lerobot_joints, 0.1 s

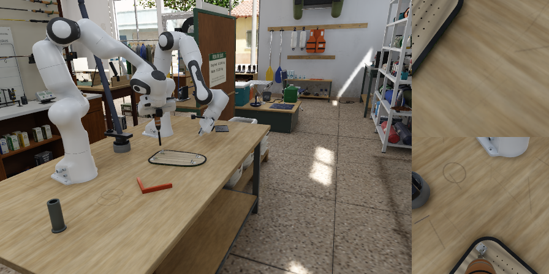R joints 27 -13 27 150 55 50 57, 255 24 234, -38 40 -83, 69 72 3, 33. L joints 8 13 3 144 29 52 22, 417 233 88, -44 -32 -84, -57 82 -1, 14. Camera 1134 -1220 605, -40 86 -32, 91 42 -2
{"right_j1.pos": 26.9, "right_j2.pos": -13.1, "right_j3.pos": 26.9, "right_j4.pos": 149.7, "right_j5.pos": 54.7, "right_j6.pos": 50.4, "right_j7.pos": 57.1, "right_grip.pos": 41, "left_j1.pos": 8.1, "left_j2.pos": 12.7, "left_j3.pos": 3.2, "left_j4.pos": 143.5, "left_j5.pos": 29.3, "left_j6.pos": 51.6, "left_j7.pos": 21.8, "left_grip.pos": 18}

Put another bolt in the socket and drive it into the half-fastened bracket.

{"right_j1.pos": 26.9, "right_j2.pos": -13.2, "right_j3.pos": 26.9, "right_j4.pos": 149.7, "right_j5.pos": 54.6, "right_j6.pos": 50.5, "right_j7.pos": 57.3, "right_grip.pos": 29, "left_j1.pos": 6.1, "left_j2.pos": 9.0, "left_j3.pos": -0.3, "left_j4.pos": 147.6, "left_j5.pos": 22.9, "left_j6.pos": 48.4, "left_j7.pos": 19.4, "left_grip.pos": 18}
